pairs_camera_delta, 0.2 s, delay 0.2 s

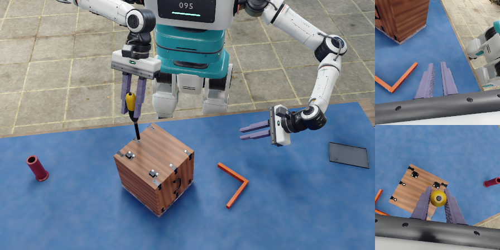R -166 -41 965, -17 89 41, -93 -29 24, 30. L 205 32 1188, -71 21 67, 2 -95 32, 16. Base. Camera 1091, 1 -63 -78

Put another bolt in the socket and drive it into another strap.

R: position x=+0 y=+0 z=+0 rotation rx=+0.0 ry=-0.1 rz=-0.1 grip=-30 | L: position x=+98 y=+14 z=+15 rotation rx=+3.8 ry=+5.6 rz=-16.3 | base forward=+0 left=+0 turn_left=+0.0
